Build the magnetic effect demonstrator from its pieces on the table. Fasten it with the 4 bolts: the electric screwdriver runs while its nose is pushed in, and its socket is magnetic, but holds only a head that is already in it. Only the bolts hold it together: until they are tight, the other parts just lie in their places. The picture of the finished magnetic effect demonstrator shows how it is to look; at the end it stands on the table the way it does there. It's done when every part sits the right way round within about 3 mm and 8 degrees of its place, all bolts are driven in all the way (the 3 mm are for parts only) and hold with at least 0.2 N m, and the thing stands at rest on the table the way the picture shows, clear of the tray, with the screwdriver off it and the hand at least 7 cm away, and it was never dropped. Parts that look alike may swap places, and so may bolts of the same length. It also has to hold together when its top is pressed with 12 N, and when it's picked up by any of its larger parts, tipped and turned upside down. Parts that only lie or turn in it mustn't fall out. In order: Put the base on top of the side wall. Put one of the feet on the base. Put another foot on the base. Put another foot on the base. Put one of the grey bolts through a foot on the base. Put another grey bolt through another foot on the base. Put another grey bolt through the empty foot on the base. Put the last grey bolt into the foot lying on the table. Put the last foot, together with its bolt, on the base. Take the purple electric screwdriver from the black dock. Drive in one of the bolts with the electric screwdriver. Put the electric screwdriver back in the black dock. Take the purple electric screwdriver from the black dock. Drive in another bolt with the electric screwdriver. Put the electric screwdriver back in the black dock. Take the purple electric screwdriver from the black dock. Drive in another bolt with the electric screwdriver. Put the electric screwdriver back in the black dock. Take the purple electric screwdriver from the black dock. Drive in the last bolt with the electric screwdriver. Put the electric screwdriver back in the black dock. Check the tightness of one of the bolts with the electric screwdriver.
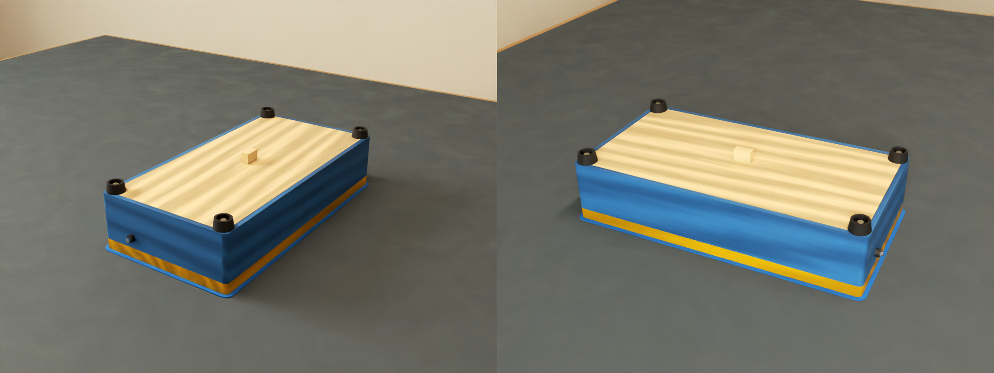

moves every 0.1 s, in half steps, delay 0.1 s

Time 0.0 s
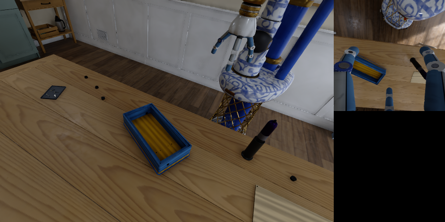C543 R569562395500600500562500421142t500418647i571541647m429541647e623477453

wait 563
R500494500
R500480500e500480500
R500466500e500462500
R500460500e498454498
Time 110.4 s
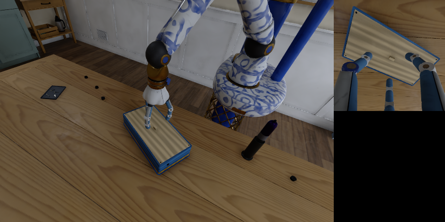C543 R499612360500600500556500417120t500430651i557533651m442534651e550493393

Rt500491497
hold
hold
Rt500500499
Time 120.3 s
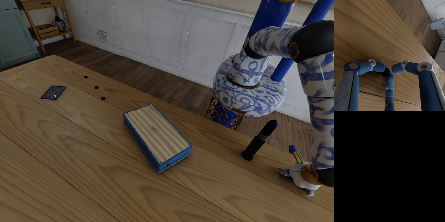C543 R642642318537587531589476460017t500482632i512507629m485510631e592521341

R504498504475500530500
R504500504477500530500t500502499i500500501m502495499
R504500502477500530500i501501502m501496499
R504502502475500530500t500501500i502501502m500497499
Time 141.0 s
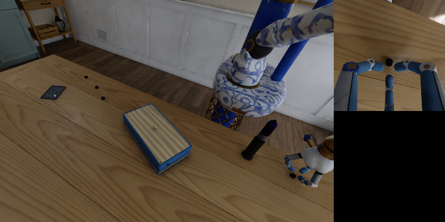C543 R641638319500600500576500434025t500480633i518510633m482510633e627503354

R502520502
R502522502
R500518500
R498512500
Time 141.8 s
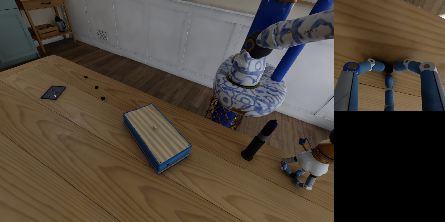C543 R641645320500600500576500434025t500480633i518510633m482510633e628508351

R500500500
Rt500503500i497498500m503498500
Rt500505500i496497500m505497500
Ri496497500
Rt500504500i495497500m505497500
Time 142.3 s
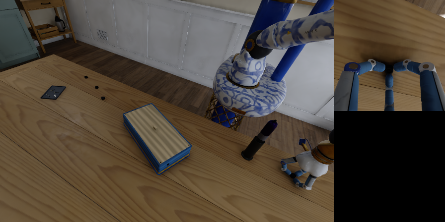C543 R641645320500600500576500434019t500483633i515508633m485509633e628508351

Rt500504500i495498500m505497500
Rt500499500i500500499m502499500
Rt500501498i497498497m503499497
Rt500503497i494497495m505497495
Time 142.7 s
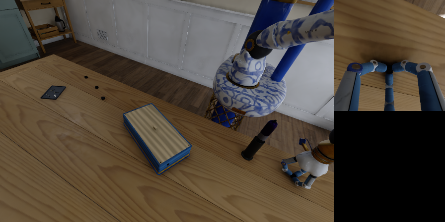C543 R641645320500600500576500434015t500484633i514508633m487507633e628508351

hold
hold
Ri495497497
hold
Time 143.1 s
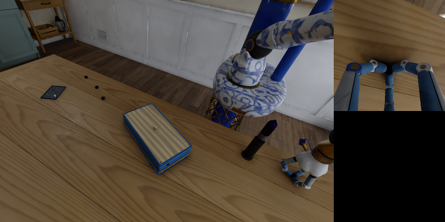C543 R641645320500600500576500434014t500485632i513507632m487507632e628508351

hold
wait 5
Ri495496497
hold
hold
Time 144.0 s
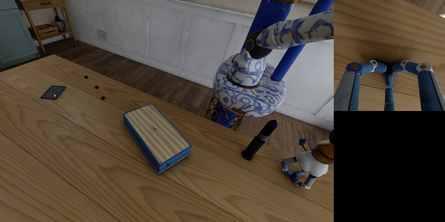C543 R641645320500600500576500434014t500485632i513507632m488507632e628508351

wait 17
Rm504497498
hold
Ri496496497
hold
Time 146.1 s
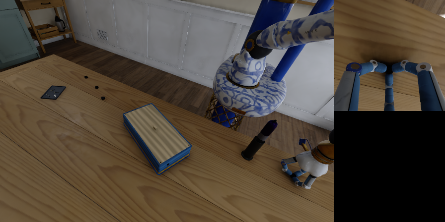C543 R641645320500600500576500434014t500484632i513507633m487507633e628508351

hold
hold
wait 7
R500496500
R498484500
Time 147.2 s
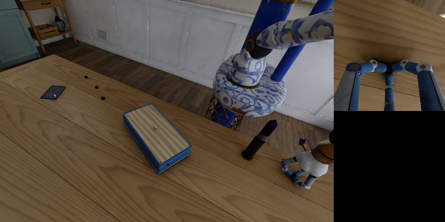C543 R641645320500600500576500434014t500484632i513507633m488507633e628507351

R494468497500502500500
R481452490500506500500e486466521
R466440480500510500500m504498497
R451432471500512500500
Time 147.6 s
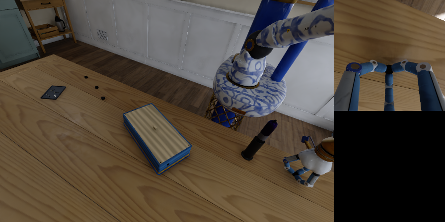C543 R639637318500600500574500432014t500484632i513507633m488506633e625501355

R439430466502514500500
R432438461502516500500
R424450458500518500500
R418468461500518500500
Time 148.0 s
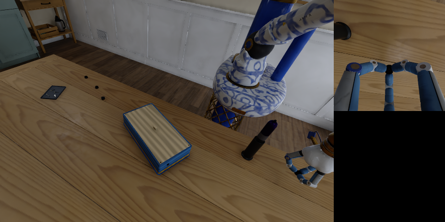C543 R625623310500600500566500425014t500484632i513506633m488507632e614494359

R411484467500516502500
R406494476502516502500
R401496486500516500500m503498498
R395498503500516500500
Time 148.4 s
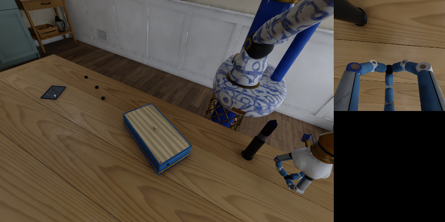C543 R606620305500600501556501417014t500484632i513506632m488507632e604495357

R396500517500516502500
R400500532500516502500
R403498540500516500500
R405496546500516500500t500504497
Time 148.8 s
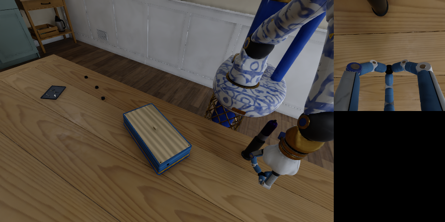C543 R584620309500600500546500411014t500484632i513506632m488507632e593493360

R406496551500516500500
R408494551500516500500
R408494553500516502500m503497498e464490522
R408494555500518502500
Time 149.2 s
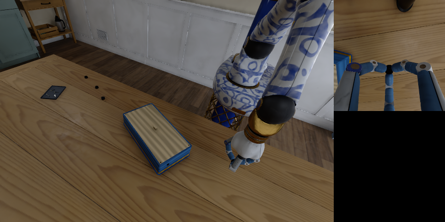C543 R564619320500600500535500406014t500485632i513506632m488507632e584490366

R412498557502516500500
R412498557502516500500
R416498554500516500500
R429504545500514500500
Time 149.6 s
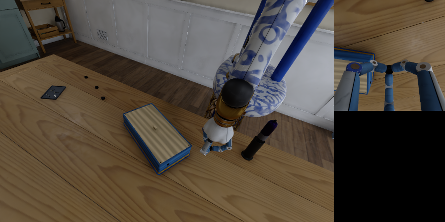C543 R545618332500600500523500403014t500485632i513506632m487506632e574489371

R444510534502510500500
R462514522502508502500i495497497
R476512514
R489508507500502500500
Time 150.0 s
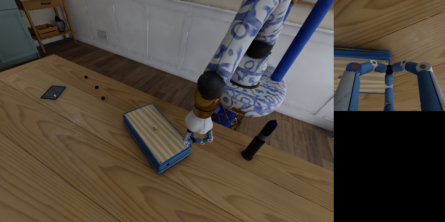C543 R535620339500600500516500401014t500485632i513506632m487506632e569491372

hold
hold
hold
hold
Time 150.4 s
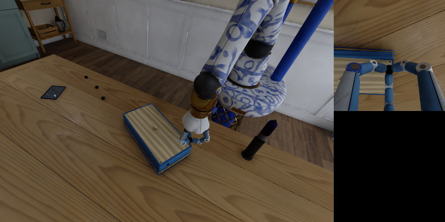C543 R534621340500600500515500401014t500485632i513506632m487506632e568492372

hold
Rm504498498
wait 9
Ri495496496
hold
hold
hold
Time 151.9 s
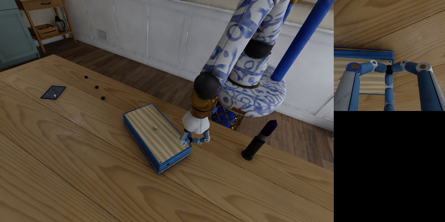C543 R534621340500600500515500401014t500485632i513506632m487506632e568492372

hold
R500504500
R500516500
R500526500
R502526500
R502522500
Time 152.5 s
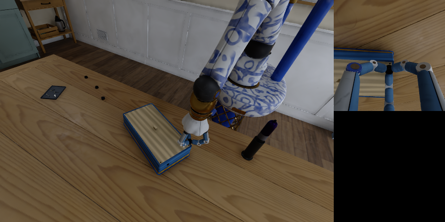C543 R534625340500600501515501401014t500485632i513506632m487506632e567494370

R502516500
R502512500
hold
hold
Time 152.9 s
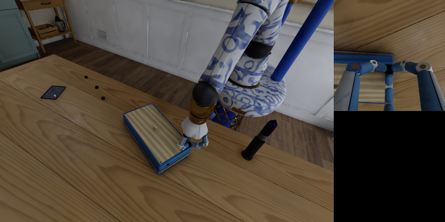C543 R535628340500600501515501401014t500485632i513506632m487506632e566496369

hold
Ri495497496
hold
Rt500503498i496497497m503498498
Rt500501499i498499499m501499499
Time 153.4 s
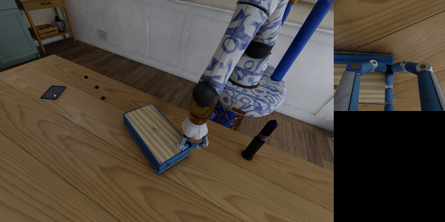C543 R535628340500600500515500401014t500485632i513506632m487506632e566496369

Rt500499500i501500500m499500500
Ri501501500m499501500
Rt500498500i502501500m498501500
Rt500497500i502501500m498502500
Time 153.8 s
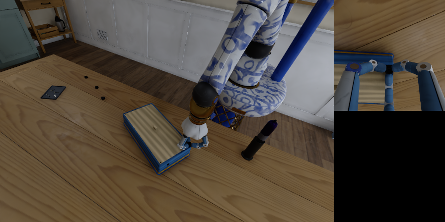C543 R535628340500600500515500401016t500483632i514507632m486507633e566496369

Ri502501500m498501500
Rt500499500i502501500m498502500
Rt500499500i502502500m498502500
Rt500497500i503503500m497503500
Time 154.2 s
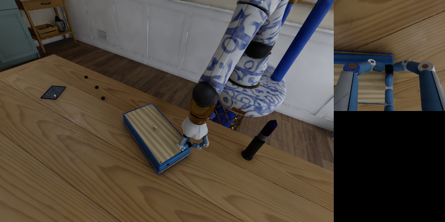C543 R535628340500600500515500401022t500481632i517508632m484509633e566496369

Rm497502500
hold
hold
R500492500
R500482500
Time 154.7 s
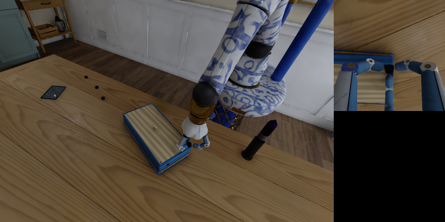C543 R535628340500600500515500401028t500478632i519511632m481511633e566495370

R500468500
R500460502
R498464502
R498474500500500500500
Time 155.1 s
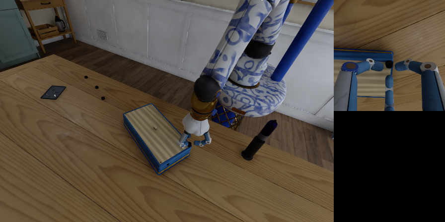C543 R535621340500600500515500401028t500478632i519511633m481511633e569491373

R498486498
hold
hold
hold
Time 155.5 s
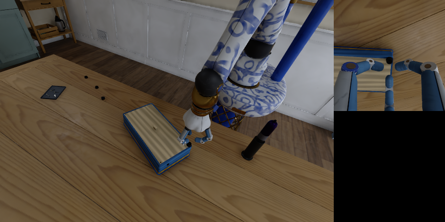C543 R534619339500600500515500401028t500478632i519511633m481511633e569490374

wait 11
B500498500
B499493500
B497484500
B496475500
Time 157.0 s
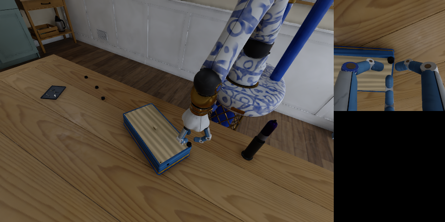C543 R532619341500600500515500401028t500478632i519511633m481511633e567490376

B495467500
B494461500
B493456500
B492451500
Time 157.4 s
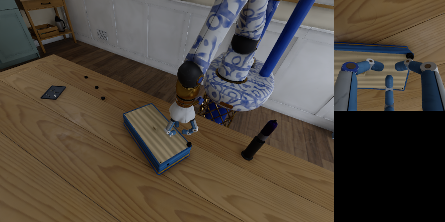C543 R519619351500600500515500401028t500478632i519511633m481511633e554490386

B491448500
B491447500
B492449499
B493453499
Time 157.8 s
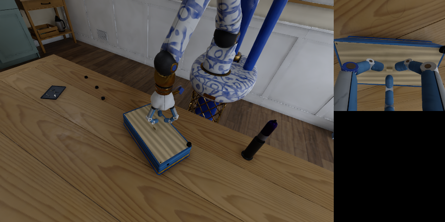C543 R501619366500600500515500401028t500478632i519511633m481511633e536490399

B493457500
B494462500
B495470500
B496478500
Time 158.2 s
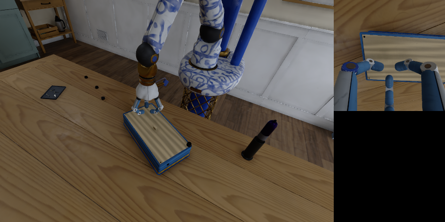C543 R488619376500600500515500401028t500478632i519511633m481511633e524490409

B498487500
hold
hold
R502500500
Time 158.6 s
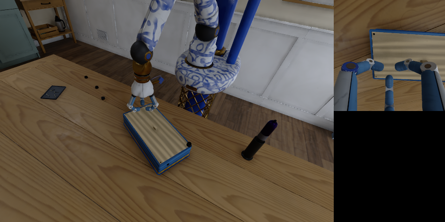C543 R486619377500600500515500401028t500478632i519511633m481511633e521490411

hold
hold
hold
hold
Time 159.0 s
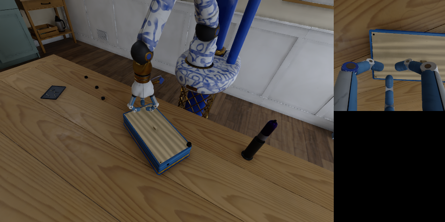C543 R486619378500600500515500401028t500478632i519511633m481511633e521490411

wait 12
R498500502t500501501i499499500m501499500
R489500509500502500500t500503499i497499498m503498498
R478500520500506500500t500505498i495497497m506497497
R460500536500512500500t500501500i499500500m501500500
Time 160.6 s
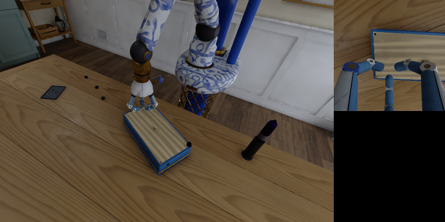C543 R484619380500600500513500401023t500481632i517510631m483509631e520490412

R443500550500516500500t500499501m499501501
R429500561500518500500i502501502
R423502564500520500500
R423504566500522500500
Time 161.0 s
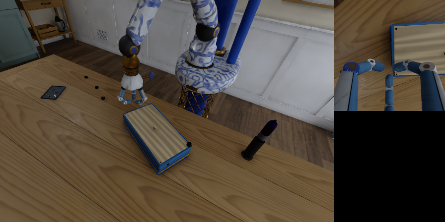C543 R470619392501600500500500400024t500480633i517510632m483510632e512491418

R425506565500520500500
R427504565500520502500
R427502565500520502500
R429500567500520500500
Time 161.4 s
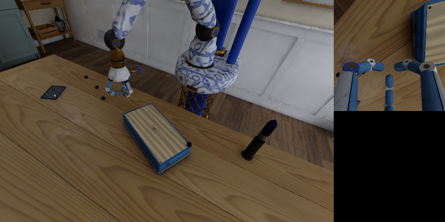C543 R454620406501600500485500401025t500480633i517510632m483510632e504495424

R427500567500520500500
R425500565502522502500
R425500563502520502500
R425502565500520500500
